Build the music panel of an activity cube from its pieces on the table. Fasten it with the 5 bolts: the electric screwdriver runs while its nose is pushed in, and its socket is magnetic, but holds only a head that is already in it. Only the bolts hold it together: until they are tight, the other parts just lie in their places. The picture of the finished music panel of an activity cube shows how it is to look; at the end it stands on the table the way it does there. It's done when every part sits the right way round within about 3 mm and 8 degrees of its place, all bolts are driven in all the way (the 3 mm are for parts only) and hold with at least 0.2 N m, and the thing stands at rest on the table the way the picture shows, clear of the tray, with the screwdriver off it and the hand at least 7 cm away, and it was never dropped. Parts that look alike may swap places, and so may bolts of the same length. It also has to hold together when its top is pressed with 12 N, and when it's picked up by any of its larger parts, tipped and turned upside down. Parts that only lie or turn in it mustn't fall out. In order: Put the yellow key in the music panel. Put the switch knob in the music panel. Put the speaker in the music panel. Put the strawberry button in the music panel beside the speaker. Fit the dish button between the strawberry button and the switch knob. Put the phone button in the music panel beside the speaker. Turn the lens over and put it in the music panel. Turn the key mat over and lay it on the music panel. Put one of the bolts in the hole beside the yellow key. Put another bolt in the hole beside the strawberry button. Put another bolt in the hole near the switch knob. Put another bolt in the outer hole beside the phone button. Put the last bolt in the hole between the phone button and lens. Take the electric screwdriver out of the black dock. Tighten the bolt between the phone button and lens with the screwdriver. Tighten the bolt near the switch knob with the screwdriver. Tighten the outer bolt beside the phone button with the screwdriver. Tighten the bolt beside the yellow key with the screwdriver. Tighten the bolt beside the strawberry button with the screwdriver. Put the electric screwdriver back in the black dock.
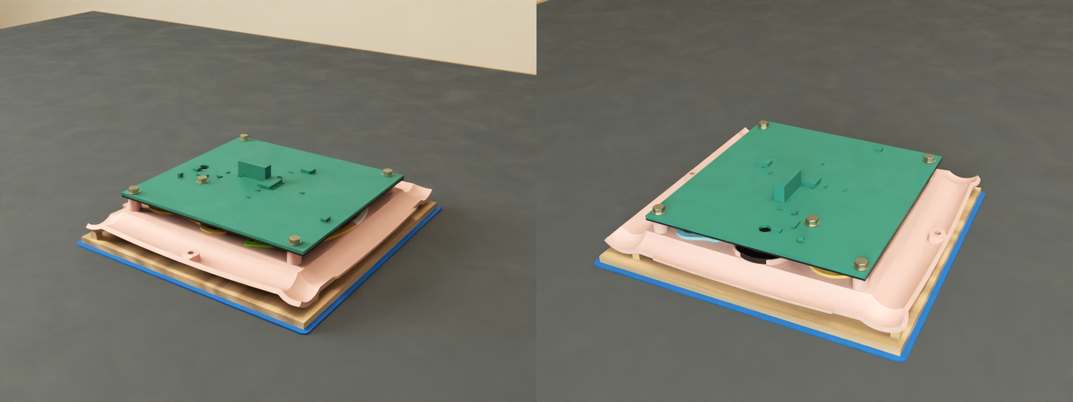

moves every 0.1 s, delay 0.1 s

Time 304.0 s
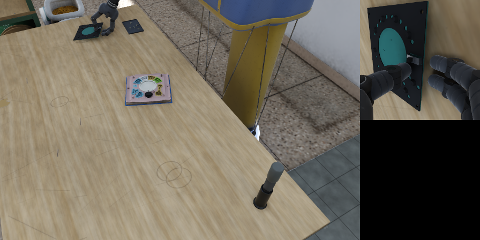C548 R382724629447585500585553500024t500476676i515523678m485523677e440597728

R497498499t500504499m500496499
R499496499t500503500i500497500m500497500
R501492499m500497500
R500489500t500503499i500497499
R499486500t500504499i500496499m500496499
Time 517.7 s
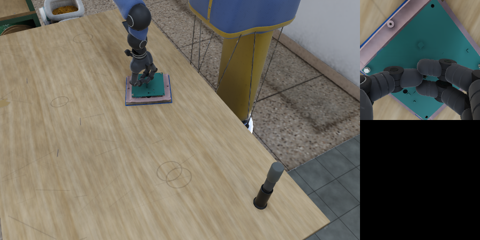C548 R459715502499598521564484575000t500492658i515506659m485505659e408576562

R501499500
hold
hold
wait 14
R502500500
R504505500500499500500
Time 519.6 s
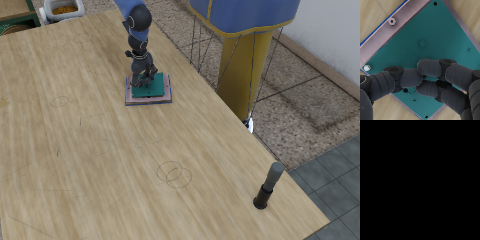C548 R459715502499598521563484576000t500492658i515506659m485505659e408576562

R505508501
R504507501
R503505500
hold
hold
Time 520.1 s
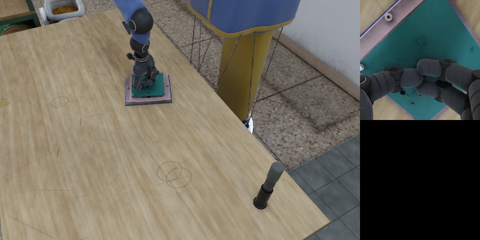C548 R460718502499598521563484576000t500492658i515506659m485505659e408579560

hold
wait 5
R502501500
hold
R502501499
R501499500
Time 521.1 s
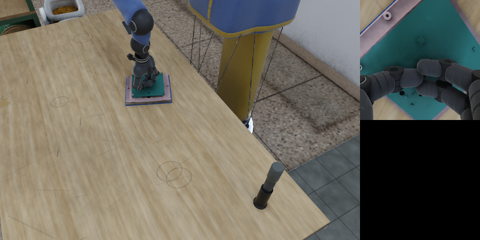C548 R461719502499598521563484576000t500492658i515506659m485505659e408579560

R501499500m500499500
hold
hold
hold
hold
hold
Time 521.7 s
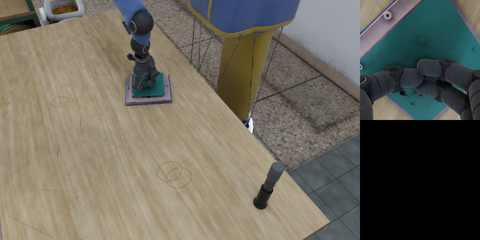C548 R461719502499598521563484576000t500492658i515506659m485505659e408579560

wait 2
R502499500i500499500
Rt500497500i500504500m500504500
Rt500492501i500508501m500509501
Rt500491501i500510501m500510501
Rt500492501
Rt500494501m500504500
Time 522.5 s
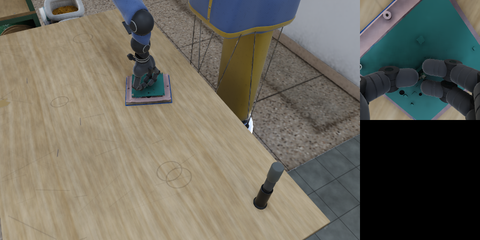C548 R461719502499598521563484576005t500485658i515514660m485513660e408579560

hold
hold
Rt500501500
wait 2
R501497499
R501494499
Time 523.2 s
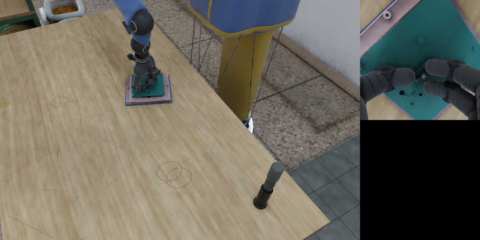C548 R461719502499598521563484576011t500482658i515516660m485516660e408579560

R501491499
R501492499
R501495499
hold
hold
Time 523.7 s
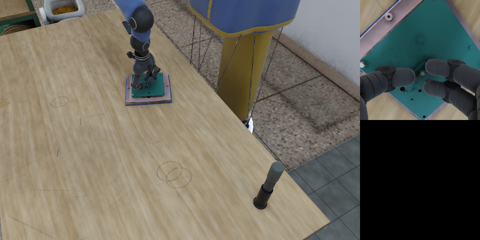C548 R461716502499598521563484576011t500482658i515516660m485516660e408577561

hold
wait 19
R501497500499501500500t500501500
R501492501498502498500
R500489502497506494500
R499492503494513489500
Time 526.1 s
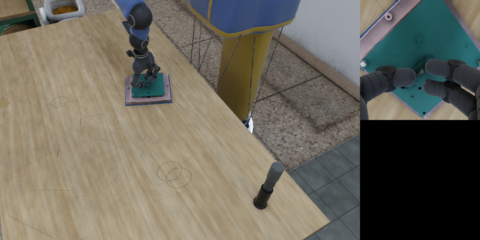C548 R461714502502598519564484575010t500483658i515516660m485516660e407577563

R498496504491518485500e465519559
R498498505489520484500e469507563
R499497504487520485500e472508566
R501496504486520486500
R501497504486520486500
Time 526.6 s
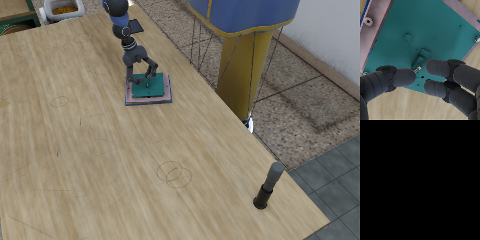C548 R461712503530595494582478553010t500483658i515516660m485516660e392581592

R501499505485520487500
R501499505483520488500e485546581
R502500505481521488500i500499500m500499500
R503500505479523489500
R503500505479522491500e506556578
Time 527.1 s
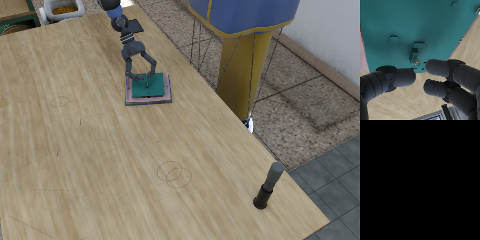C548 R461711505539579453592470527010t500483658i515516660m485516660e382604633

R503501505480521493500e510547564
R503501503481520495500
R504502503483517497500
R503501503484516498500
R503501502484515498500
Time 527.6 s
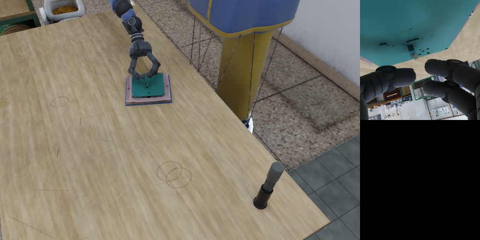C548 R462711505522554419594467503009t500483658i515515660m485515660e387630664

R503503502485514499500e525553530
R503505502487513500500
R503508500492509501500
R503510498
R502506497498501500500
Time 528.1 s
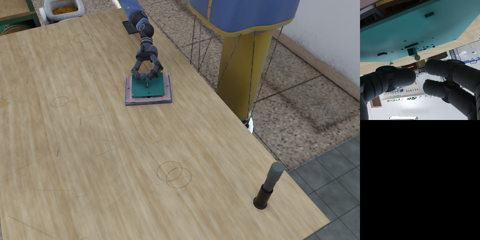C548 R462713506505537407593465491009t500483658i515515660m485515660e398655676

R501502499
hold
hold
hold
hold
hold
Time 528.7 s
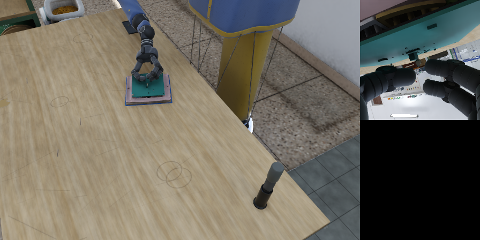C548 R462715505505536407593465491009t500483658i515515660m485515660e399658676

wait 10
R501501497
R502502494
R502503494
R501502495
R501501496
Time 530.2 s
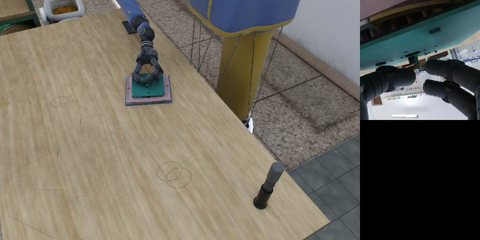C548 R462716503505536407593465491009t500483658i515515660m485515660e399659674

R501501496
R501501496
R501501497
R501500498
hold
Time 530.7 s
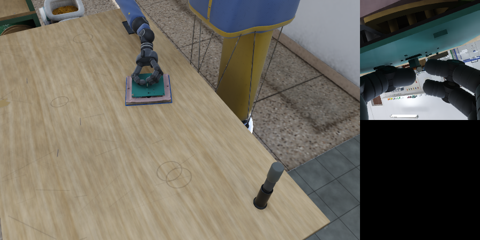C548 R462717501505536407593465491009t500483658i515515660m485515660e399660672

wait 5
R501499501
hold
R501499501
hold
hold
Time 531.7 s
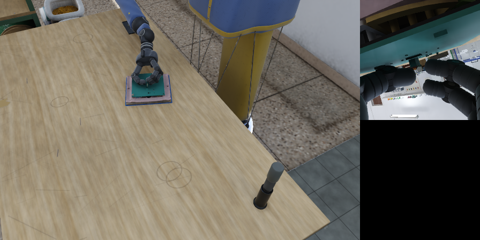C548 R462717502505536407593465491009t500483658i515515660m485515660e399660672

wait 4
Rt500505500i500495500m500495500
hold
Ri500495500m500495500
Rt500504500i500495500m500495500
Rt500504500m500496500
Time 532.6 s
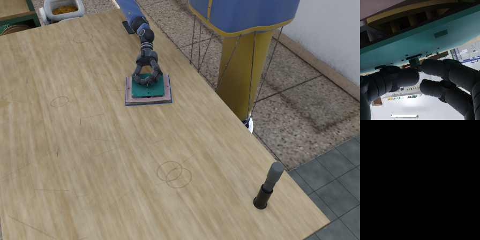C548 R462717502505536407593465491000t500488658i515510660m485510660e399660672

Rt500501500i500499500m500499500
Rt500500499i500499499
Rm500501499
Rt500502499i500497499m500498500
Rt500502499
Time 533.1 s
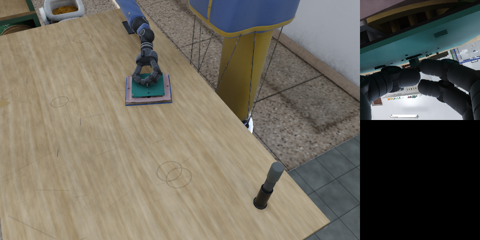C548 R462717502505536407593465491000t500489658i515509660m485508660e399660672

Rm500498500
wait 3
Ri500498499
R501497500500499500500t500501499
R501495500
R502494500m500501500e497494501
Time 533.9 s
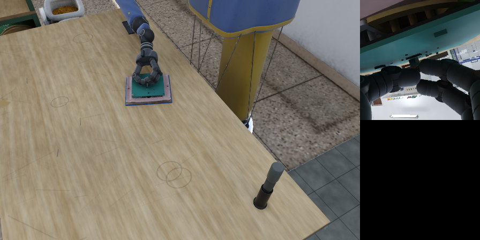C548 R462716502505536407593465492000t500489659i515508661m485506660e399659673

R503494500
R502493500
R501493500
hold
hold
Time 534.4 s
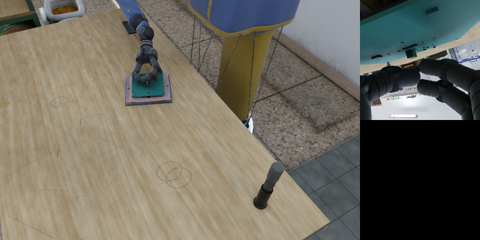C548 R462713502505536407593465492000t500489659i515508660m485507660e398657673

Ri500499500
hold
hold
hold
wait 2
R501499500502499501500
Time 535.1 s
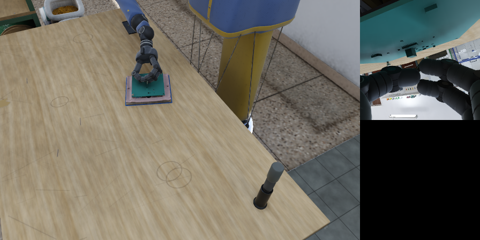C548 R462713502505536407593465492000t500489659i515508661m485507660e398657673

R500499501504498501500
R499498501506497500500
R498497501507496500500
R498497502508496501500
R498497502509496501500
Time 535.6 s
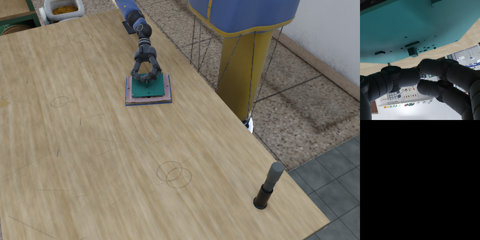C548 R461713503509543410594466493000t500489659i515508661m485507660e395650671

R498497502510495501500e486465487
R498497502509495502500
R498498502509495502500
R498499503509495502500
R497498502509496502500
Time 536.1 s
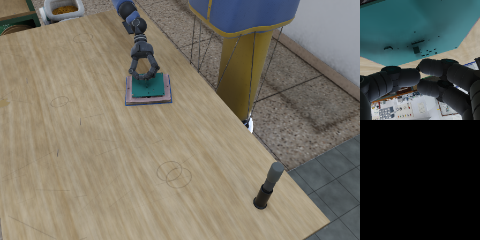C548 R460713505515557419595469496000t500489659i515508661m485507660e389635664

R498497502510496502500e491468481
R498497502510496502500
R499498502509495502500
R499498502509495502500
R498497502509496503500
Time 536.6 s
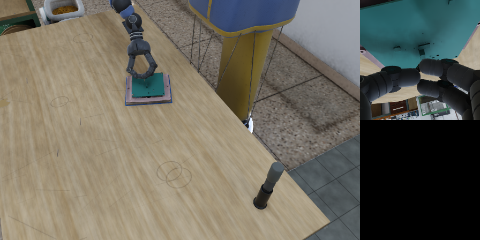C548 R458713507519570431596473499000t500489659i515508661m485507660e384620654

R498498502509496503500
R498498501509495503500e496473477
R499498500509495503500
R499498501509496503500
R499497501509495504500
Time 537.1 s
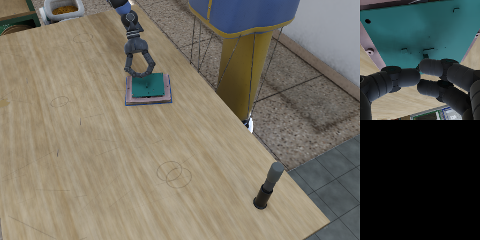C548 R457713508520579443597477503000t500489659i515508661m485507660e382607642

R499498502509494504500
R498499503508493503500
R497500503508491503500
R496499503507489504500
R497499503507488504500
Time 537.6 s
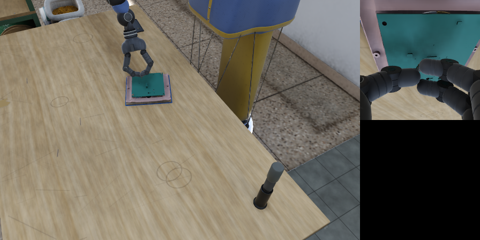C548 R455713511521589460598483513000t500489659i515508661m485507660e383597630

R497500504507487505500e503480479
R497500505507487505500
R497499504507487505500
R497499504507487506500
R496499504506487506500
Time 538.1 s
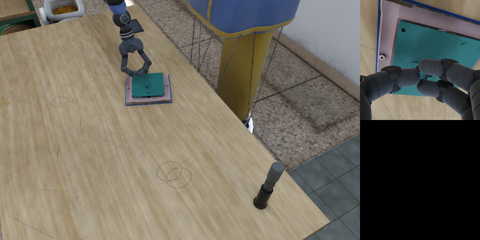C548 R452713514521595476593488535000t500489659i515508661m485507660e384587619

R496500505506487506500
R496500506506486507500
R496500505506486508500e509482473
R497501505505486508500i500499499
R497501506505486508500
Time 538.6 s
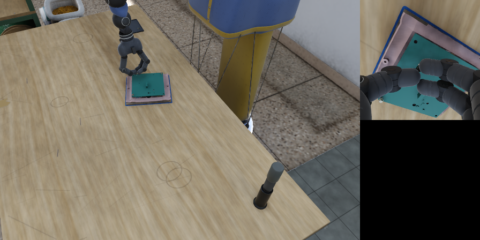C548 R449714517513599491582494557000t500489659i515508661m485507660e388578606

R498502506504486508500
R498501505503488508500
R499500503503492506500
R501500501502495503500
R501500500
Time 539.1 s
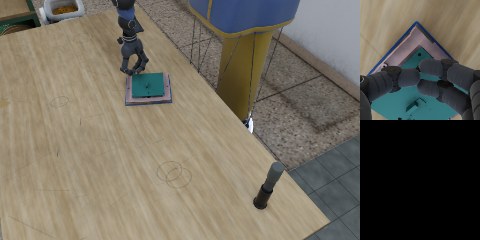C548 R447715520501600499567500574000t500489659i515508660m485507660e393572595

R501499500500499501500
hold
hold
hold
hold
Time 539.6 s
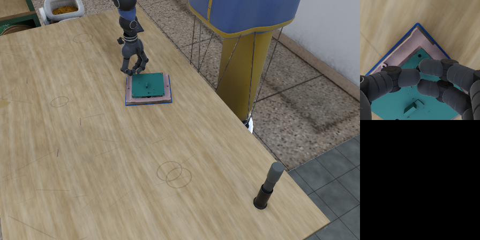C548 R447715520500600500565500576000t500489659i515508660m485507660e393571594

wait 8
Ri500499500
hold
hold
hold
hold
hold
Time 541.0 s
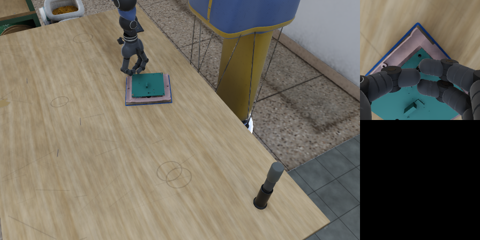C548 R447715520500600500565500576000t500489659i515508661m485507660e393571594

hold
R500500500
R497504501e498502502
R496507502
R497507502
R499505502500501500500
hold
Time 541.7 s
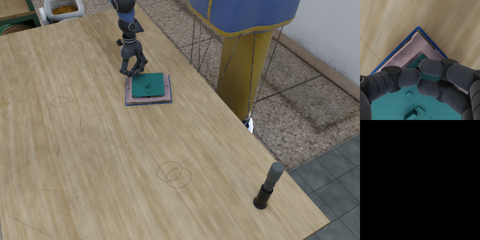C548 R445718521500600500565500576000t500489659i515508661m485507660e392573594

hold
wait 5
R501499500
R500500501
R500501501
hold
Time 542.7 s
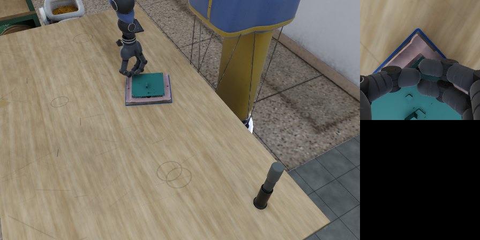C548 R445719521500600500566500575000t500489659i515508661m485507660e392573595

hold
R502500499
hold
R501499500
hold
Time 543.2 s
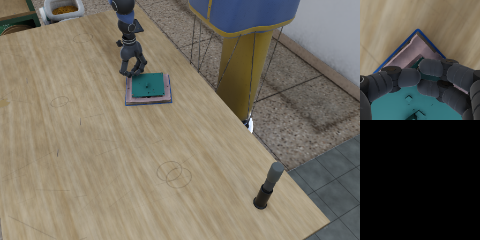C548 R445719521500600500566500575000t500489658i515508661m485507660e392574595

hold
hold
hold
hold
hold
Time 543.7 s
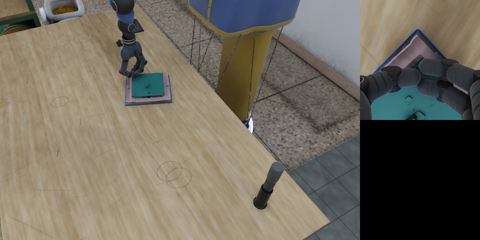C548 R445719522500600500566500575000t500489658i515508661m485507660e392574595

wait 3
R502498500
hold
hold
R501499500
Rt500501500
hold
R502500500
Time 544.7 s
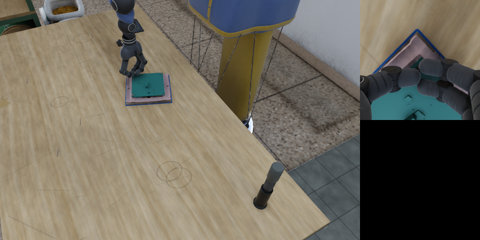C548 R445719522500600500566500575000t500489659i515508661m485507660e392574595

hold
R501500499
R501501499
R501501500
R501501500
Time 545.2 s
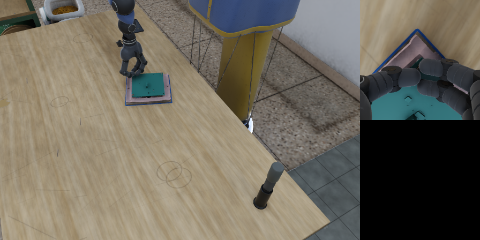C548 R445720522500600500566500575000t500489659i515508661m485507660e392574595

R501501499
R501501499
R502501500
hold
hold
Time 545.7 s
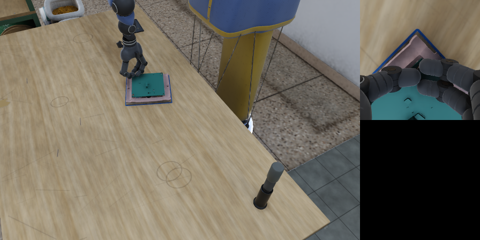C548 R445721522500600500566500575000t500489659i515508661m485507660e392575595

hold
hold
hold
hold
hold
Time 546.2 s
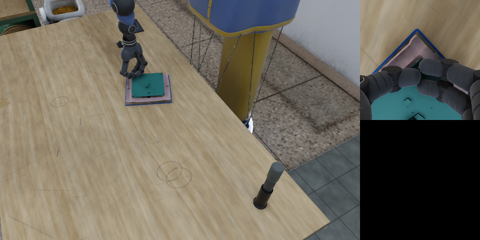C548 R445721522500600500566500575000t500489659i515508661m485507660e392575595

hold
hold
Rt500501500i500499500
Rt500499500i500501500m500501500
Rt500497500i500503500m500503500
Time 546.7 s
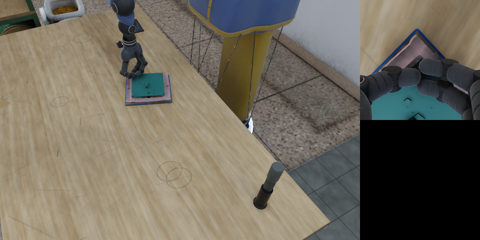C548 R445721522500600500566500575000t500489659i515508661m485507660e392575595

Rt500495500i500505500m500505500
Rt500493500i500508500m500508500
Rt500496499m500507500
Ri500504499
Rt500499500
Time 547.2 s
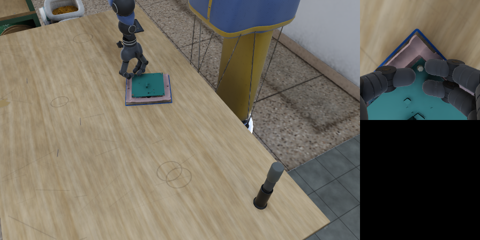C548 R445721522500600500566500575009t500483659i515515661m485514660e392575595

hold
hold
hold
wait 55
R501493500
R501484502
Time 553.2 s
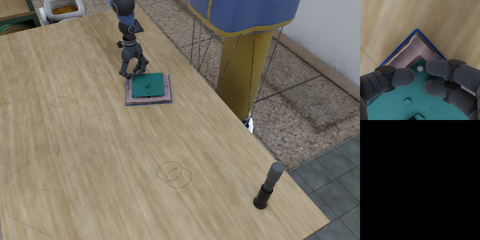C548 R445721522500600500566500575012t500482659i515517660m485516660e392575595

R500482506500504500500
R499485512500510500500
R497489524501513500500
R493492535501515500500e492496536
R492496542500514500500
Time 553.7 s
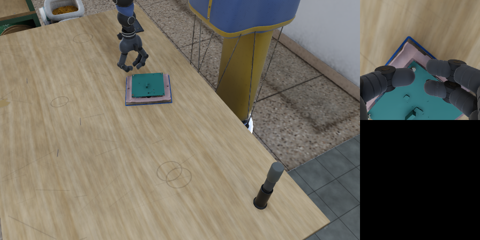C548 R444713528500600500575500566012t500482659i515517660m485516660e390571603

R491498545500511500500e491500546
R490499545501511500500
R490500546501513500500t500501500i500499500
R490501547501514500500e495503554
R491499546501514500500
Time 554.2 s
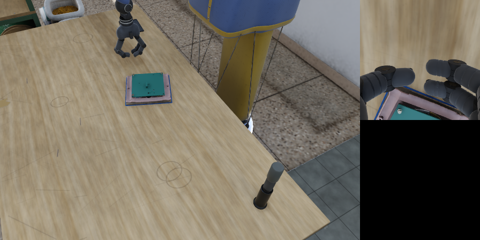C548 R438713553500600500589500545012t500482659i515517660m485516660e386570629

R491498545501515500500
R491497545500515500500e503502558
R491499546500515500500
R491501546501515500500
R492501547501515500500e512506559
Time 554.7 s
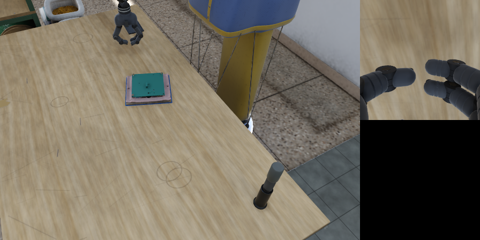C548 R432712579500600499598500518011t500483659i515516660m485516660e387571660

R492499547501515500500m500499500
R492497547501515500500
R492497547501515500500e524508565
R490498546501515501500
R488499544501515501500
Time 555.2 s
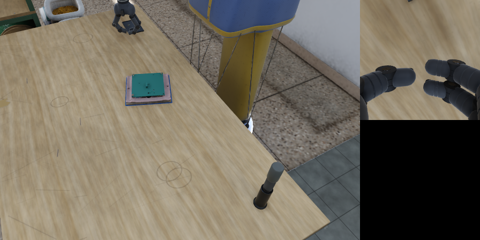C548 R428713603501600500600499492010t500483659i515516660m485516660e397575696

R489499544501514500500e533513560
R492499546501514500500
R493500545501514501500
R493504543501514500500
R493508539501515500500
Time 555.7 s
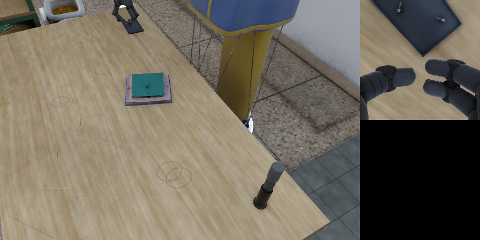C548 R422713631501600499592499462010t500483659i515516660m485516660e417584730

R494513532501514501500e534530535
R496514524501511501500t500501500i500499500e526528525
R497513518501508500500
R498508511501505500500e512512510
R499503505
